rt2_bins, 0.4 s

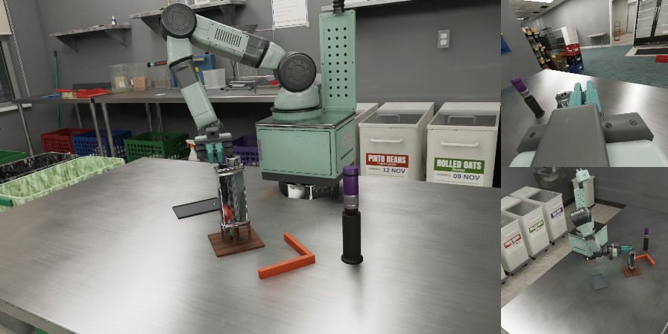R 410 -59 225, 80 60 -3, 60 -80 0, 10. Camera 1164 505 480, -81 -50 -29, -50 86 -9

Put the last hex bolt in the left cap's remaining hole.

0 107 111 127 122 139 122 217
